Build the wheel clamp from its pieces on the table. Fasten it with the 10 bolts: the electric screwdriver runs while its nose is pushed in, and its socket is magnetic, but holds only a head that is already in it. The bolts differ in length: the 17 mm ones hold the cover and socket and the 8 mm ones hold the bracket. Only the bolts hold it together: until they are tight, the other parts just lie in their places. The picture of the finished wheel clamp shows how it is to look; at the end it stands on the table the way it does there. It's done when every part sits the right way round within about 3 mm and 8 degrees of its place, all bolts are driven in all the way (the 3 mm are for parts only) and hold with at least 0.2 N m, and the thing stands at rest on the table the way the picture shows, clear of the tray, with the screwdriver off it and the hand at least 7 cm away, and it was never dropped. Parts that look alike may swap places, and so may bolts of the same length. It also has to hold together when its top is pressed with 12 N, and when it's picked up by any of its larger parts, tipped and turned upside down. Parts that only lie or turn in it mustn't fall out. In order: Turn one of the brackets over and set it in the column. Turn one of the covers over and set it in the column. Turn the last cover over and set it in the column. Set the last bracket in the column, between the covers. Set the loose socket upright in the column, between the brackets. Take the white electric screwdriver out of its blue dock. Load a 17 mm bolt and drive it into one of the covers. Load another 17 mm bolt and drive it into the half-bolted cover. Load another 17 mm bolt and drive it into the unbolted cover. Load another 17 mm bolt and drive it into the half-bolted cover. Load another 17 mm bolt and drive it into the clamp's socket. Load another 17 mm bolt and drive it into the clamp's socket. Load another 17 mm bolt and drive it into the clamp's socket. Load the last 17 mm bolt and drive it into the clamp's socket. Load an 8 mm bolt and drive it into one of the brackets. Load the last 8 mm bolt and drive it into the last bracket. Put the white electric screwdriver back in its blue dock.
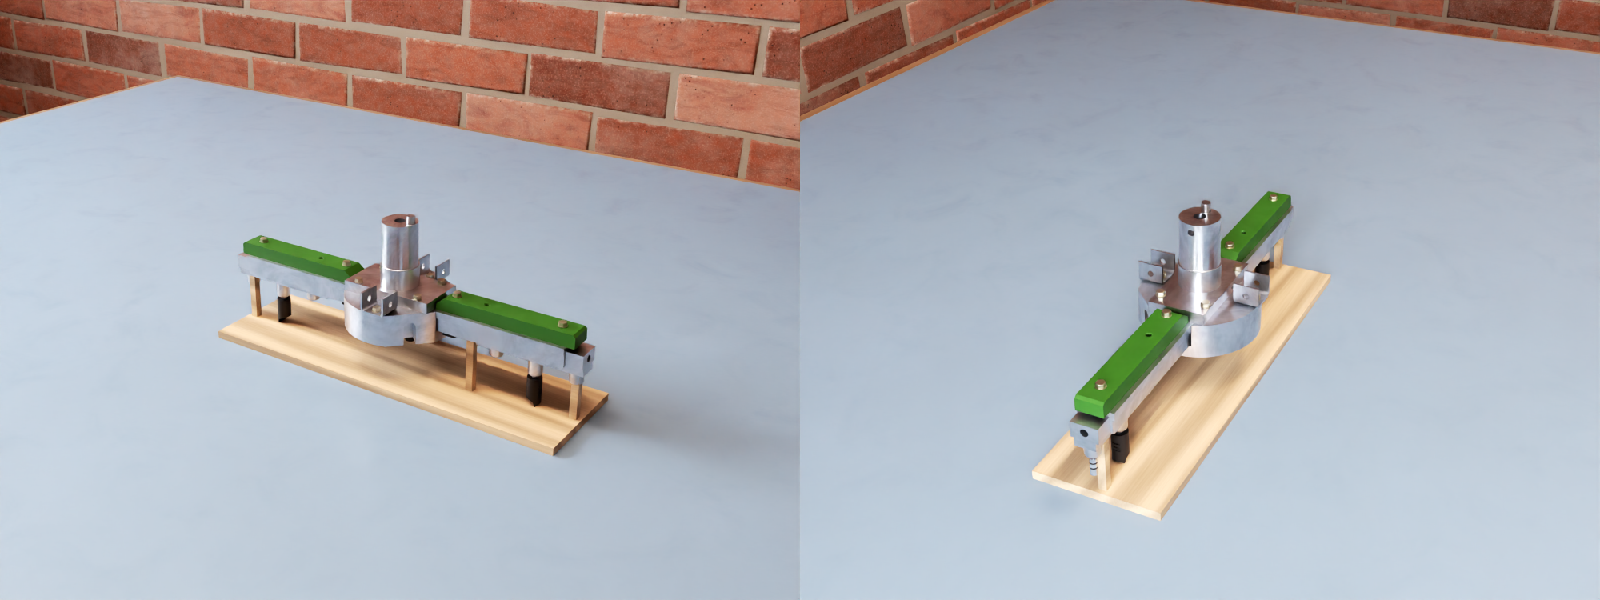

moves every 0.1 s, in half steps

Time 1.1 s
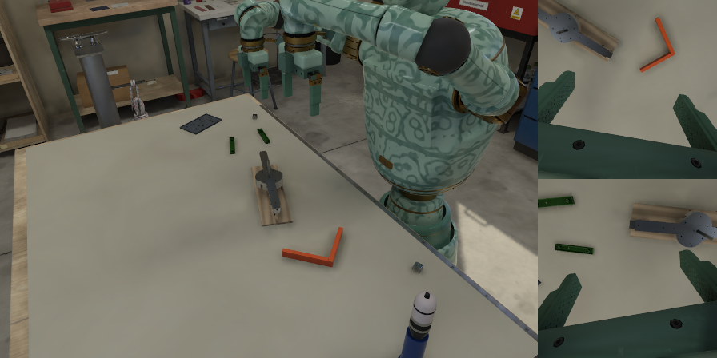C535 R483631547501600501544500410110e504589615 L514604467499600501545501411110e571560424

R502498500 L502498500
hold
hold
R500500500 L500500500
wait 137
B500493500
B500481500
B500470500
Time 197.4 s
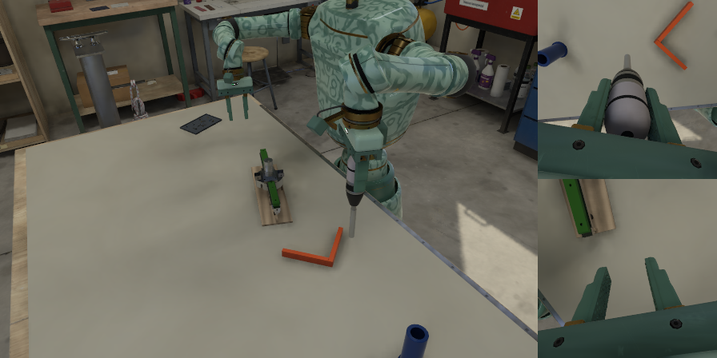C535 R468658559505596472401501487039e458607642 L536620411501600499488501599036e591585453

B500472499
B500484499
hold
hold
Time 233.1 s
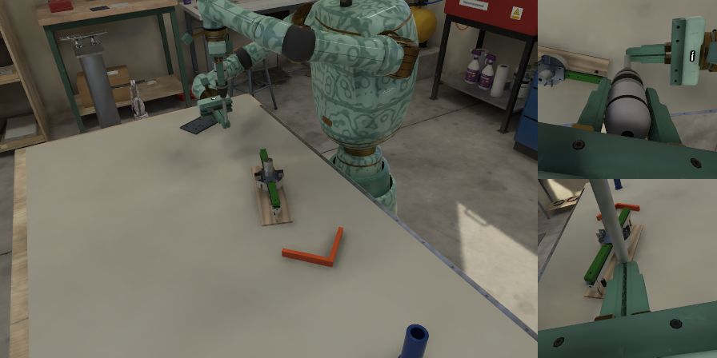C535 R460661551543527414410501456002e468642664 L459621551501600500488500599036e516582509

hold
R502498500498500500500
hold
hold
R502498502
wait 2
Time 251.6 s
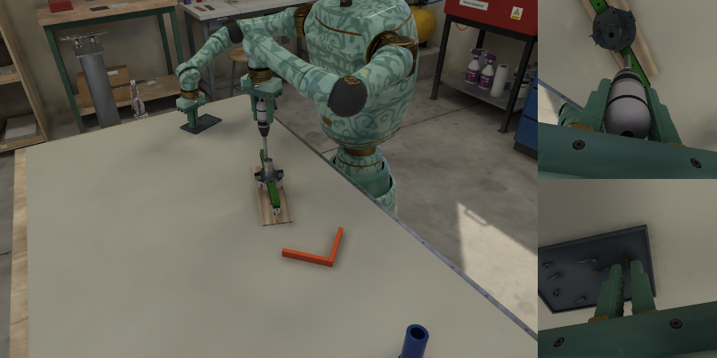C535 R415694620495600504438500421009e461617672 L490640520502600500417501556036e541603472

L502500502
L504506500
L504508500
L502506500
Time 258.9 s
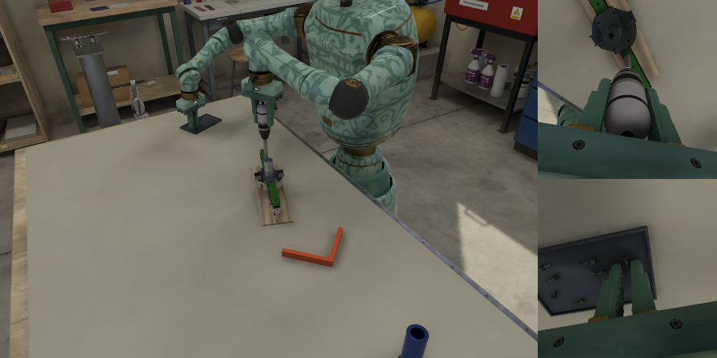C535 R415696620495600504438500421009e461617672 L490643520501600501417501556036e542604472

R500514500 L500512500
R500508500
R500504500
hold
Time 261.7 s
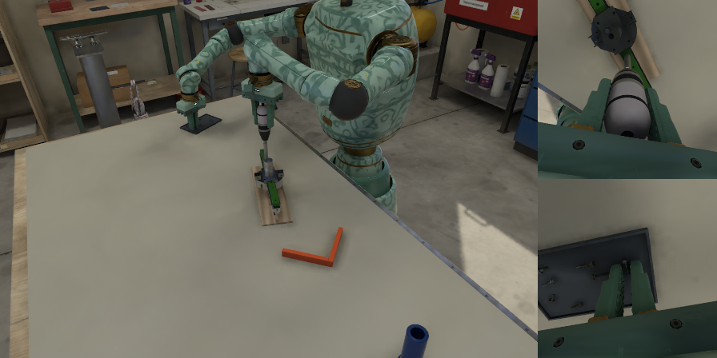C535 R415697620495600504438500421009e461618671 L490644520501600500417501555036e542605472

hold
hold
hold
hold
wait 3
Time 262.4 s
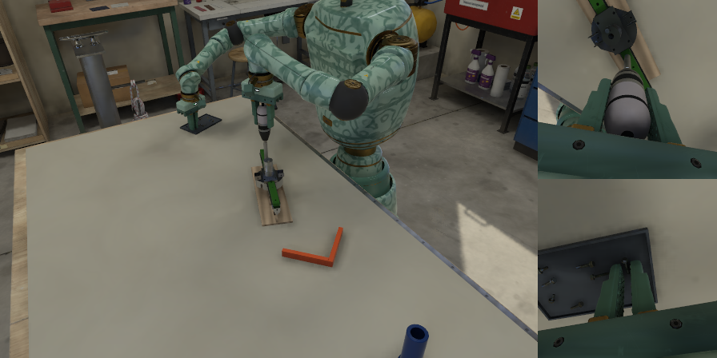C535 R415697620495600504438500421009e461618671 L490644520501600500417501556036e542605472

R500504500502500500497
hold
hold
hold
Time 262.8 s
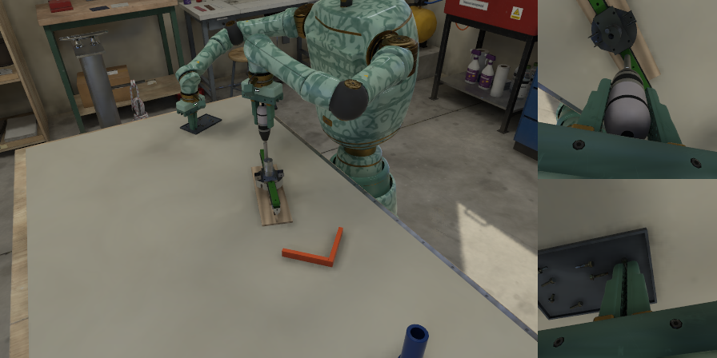C535 R415697620495600505438500421003e460618671 L490644520501600501417501556036e542605472

R502504502500500500495
hold
L502504500
hold
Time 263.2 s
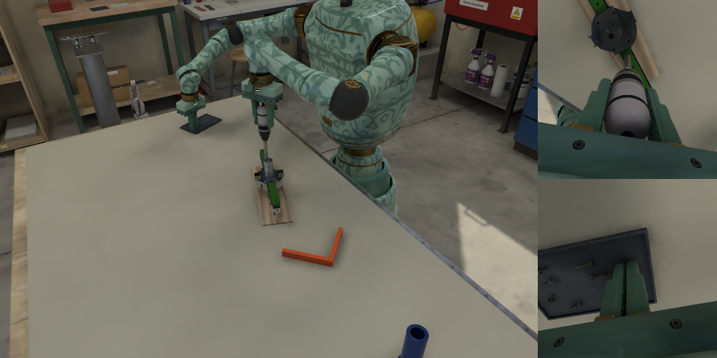C535 R415697620494600504438500421002e461618671 L490644520501600501417501555036e542605472

L500506500
hold
hold
hold
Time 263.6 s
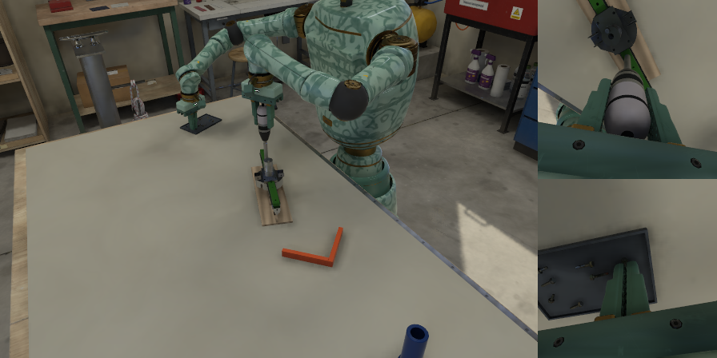C535 R415697620494600504438500421002e461618671 L490644520501600501417501555036e542605472

hold
hold
hold
hold
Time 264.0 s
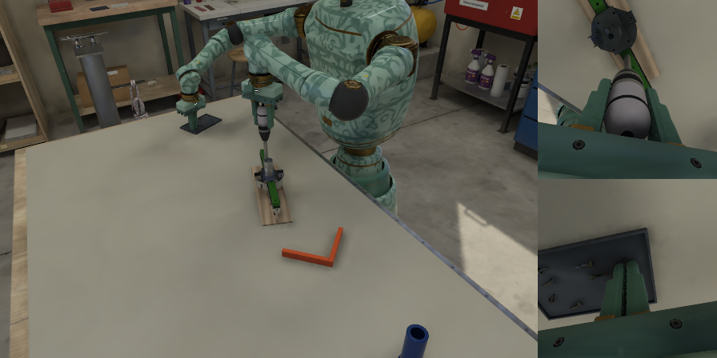C535 R415697620494600504438500421002e461618671 L490644520501600501417501555036e542605472

hold
hold
hold
hold
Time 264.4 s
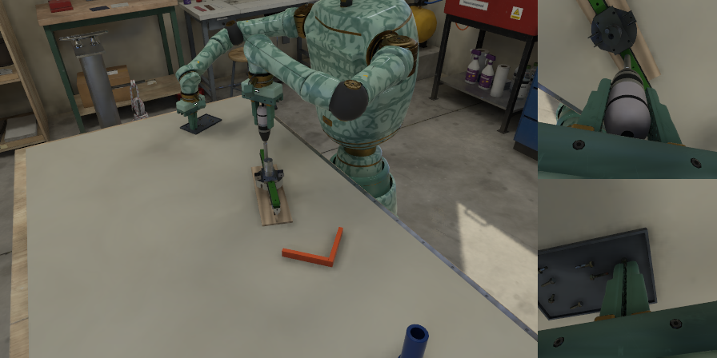C535 R415697620494600504438500421002e461618671 L490644520501600501417501555036e542605472

R500492500 L502504500
R500470500498500500500 L502508500
R510454484486502494500
R527454459468502483500 L502508500
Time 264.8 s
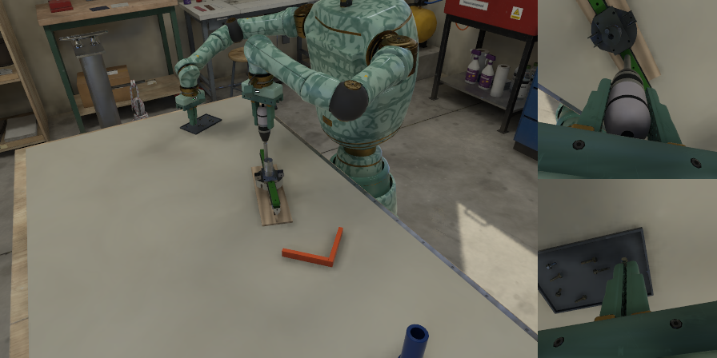C535 R417691617498600497437496422002e461616673 L490644520501600500417501555036e542605472

R540464439453502473500
R546474427443502468500
R550478419439504466500
R554476416439506464500
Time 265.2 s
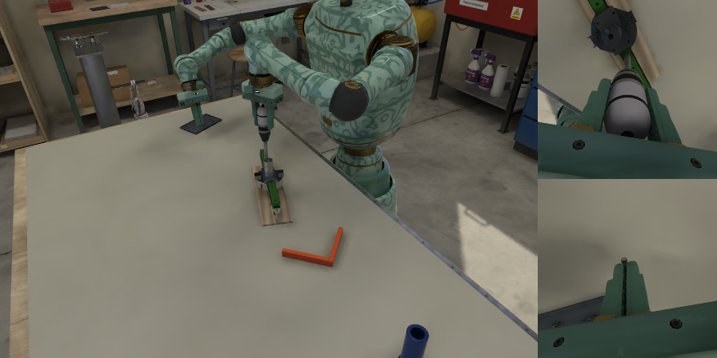C535 R427685600520588457433480429002e463620677 L490644520501600500417501555036e542605472

R556472414441508464500
R559470410443508462500
R561470406447508458500
R561470404451510459500
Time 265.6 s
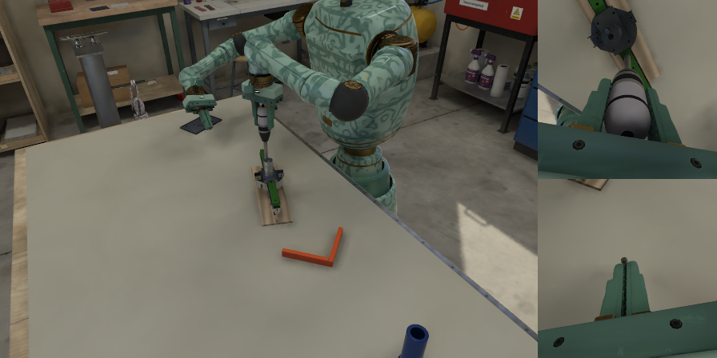C535 R440679580537556426422475442002e466630675 L490645520501600500417501555036e542605472

R559470406459512459500
R561470410469510459500
R560470414477508461500 L500508500
R558472414485508464500
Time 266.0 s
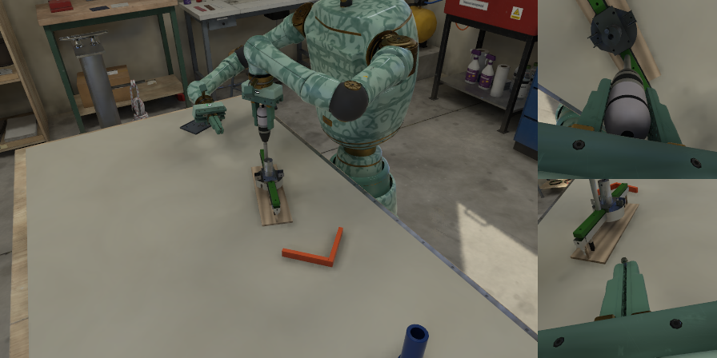C535 R453672560543527414413488452002e469642668 L490645520501600500417501555036e542605472

R548478427491508470500e505526464 L502506498
R536486447497506476500 L502506498
R521492469498504486500
hold
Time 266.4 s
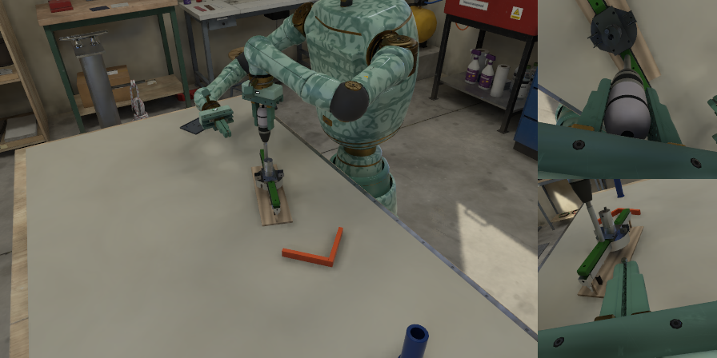C535 R460669550543518412410500456002e470646662 L490645520501600501417501556036e542606472

R502500498 L500506500
hold
L502508500
hold
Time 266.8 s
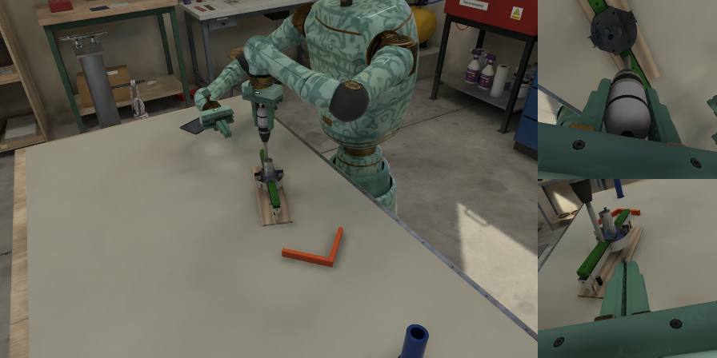C535 R460669549543518412410500456002e470646662 L490645520501600501417501555036e542605472

hold
hold
hold
L500508500
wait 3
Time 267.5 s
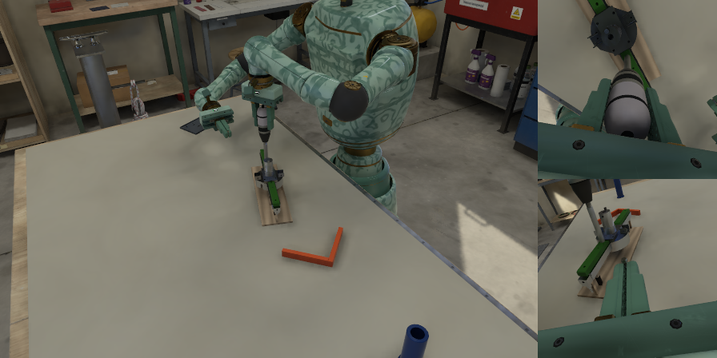C535 R460669550543518412410500456002e470646662 L490645520501600500417501555036e542605472

hold
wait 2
L500506500
L500502500500496500500
L502494500500494500500
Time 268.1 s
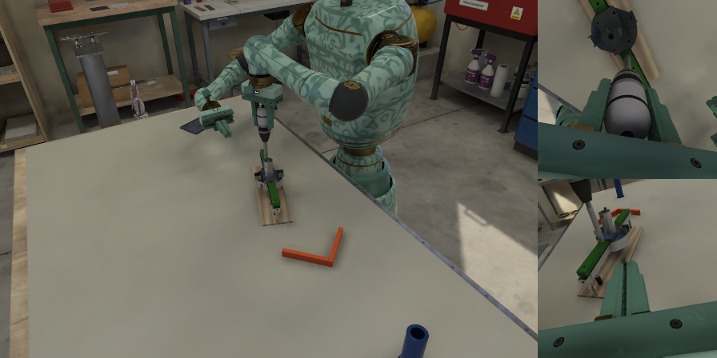C535 R460669550543518412410500456002e470646662 L490645520502600500416501554036e542605472

L502480500500494500500
R500498500 L502470500500494500500
L502472500
hold
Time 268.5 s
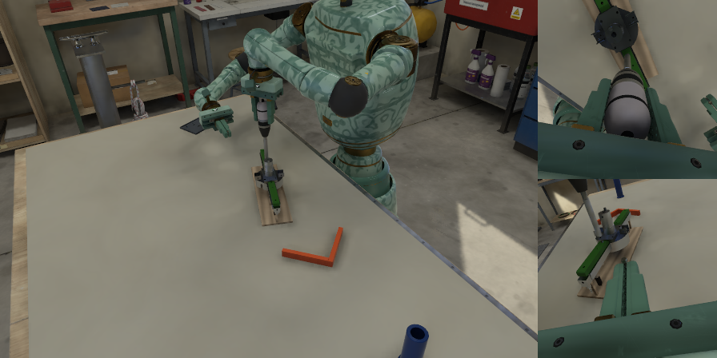C535 R460669549543518412410500456002e470646662 L491640520502600500414501551036e542603472

hold
hold
hold
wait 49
L502494500
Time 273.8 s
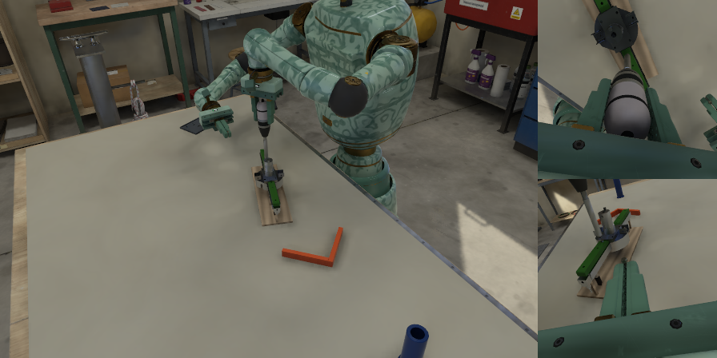C535 R460669549543518412410500456002e470646662 L490640520502600501414501551036e542603472

L502480502
L502462502
L498446504
L494438506
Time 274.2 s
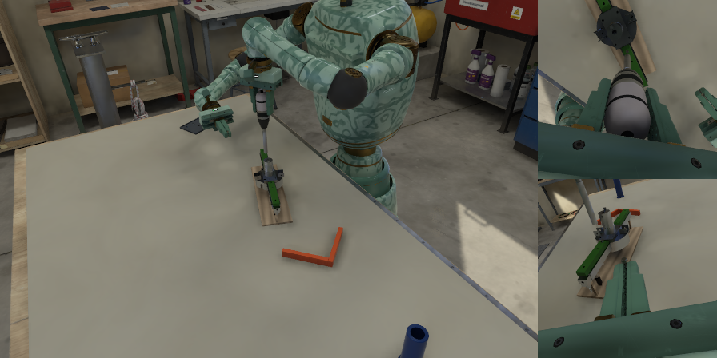C535 R460669549543518412410500456002e470646662 L490632521502600501414501551036e541598472

L475444523500496500500
L457458547500494502500
L440474560498494502500
L434486566500494502500
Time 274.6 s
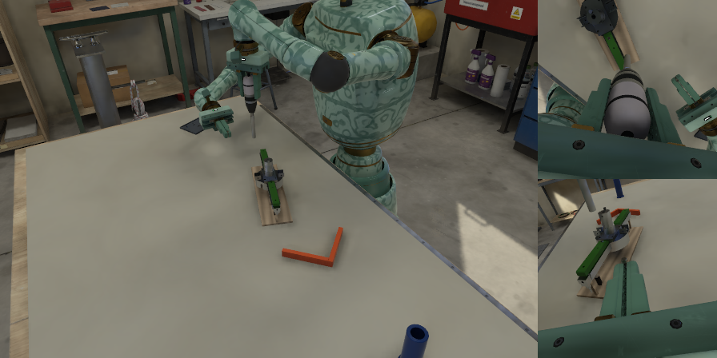C535 R460669549543518412410500456002e470646662 L480624531502600500412501548036e532591481

L432490568500492502500
L432492566500492502500
L434490566500494502500e450496579
L440490562500494502500
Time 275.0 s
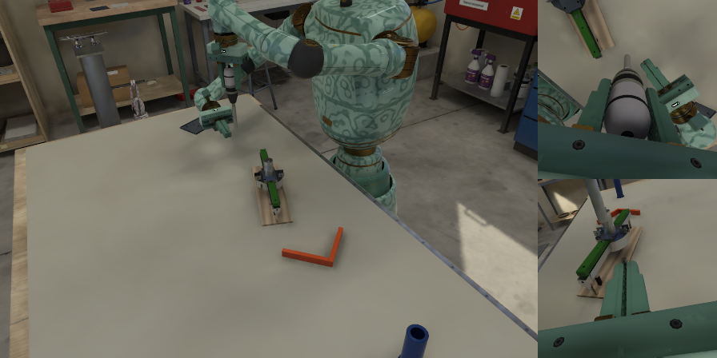C535 R460669549543518412410500456002e470646662 L465623545502600500410501543036e519588498

L453492549500494502500
L469492533
L483496518500498502500
hold
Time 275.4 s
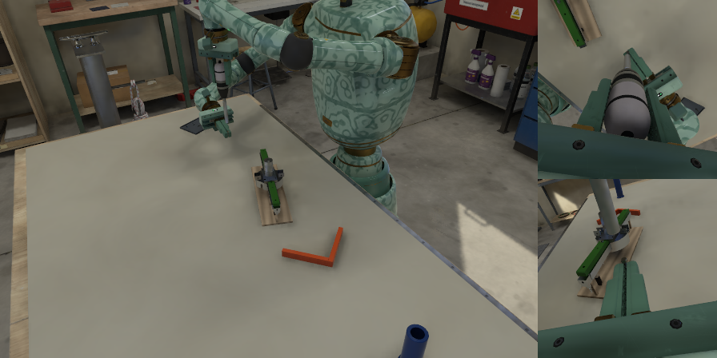C535 R460669549543518412410500456002e470646662 L459622551501600500409501541036e515587509

hold
hold
hold
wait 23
R502494500
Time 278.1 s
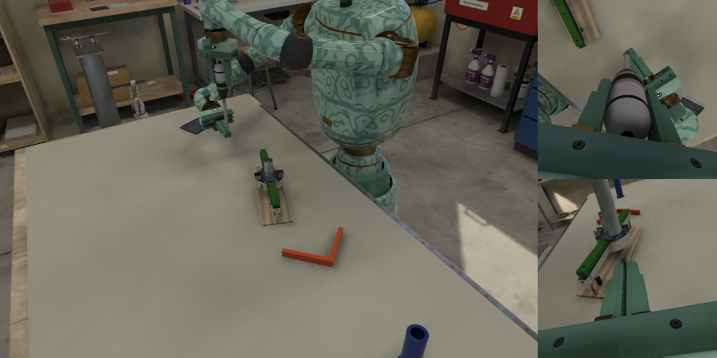C535 R460669549543518412410500456002e470646662 L459622551501600500409501541036e515587509

R502480502
R500468502
R500468502
R502478500
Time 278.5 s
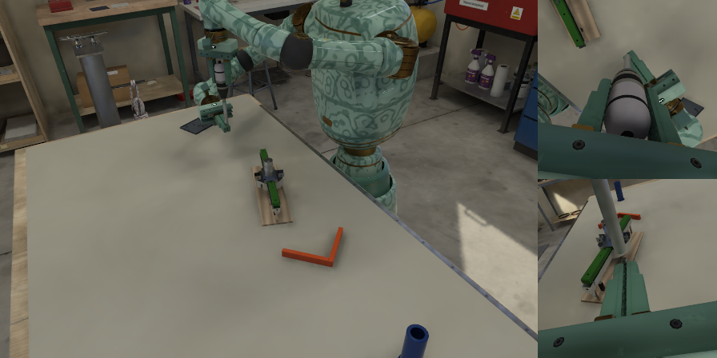C535 R460663550543518412410500456002e468644663 L459622551501600500409501541036e515587509

R502488500
hold
hold
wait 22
R502496500
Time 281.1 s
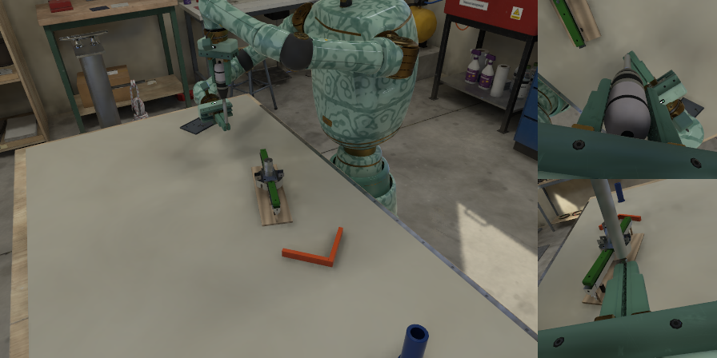C535 R460663550543518412410500456002e468644663 L459622551501600500409501541036e515587509

R502494500
R502494500
R502494500
R502494500
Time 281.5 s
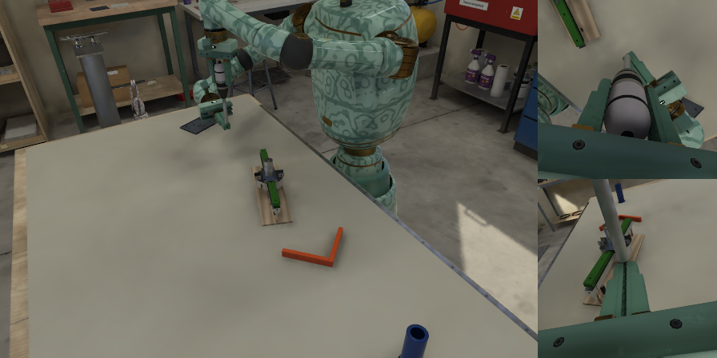C535 R460661550543518412410500456002e468643663 L459622551501600500409501541036e515587509

R502494500
hold
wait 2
R500500500
hold
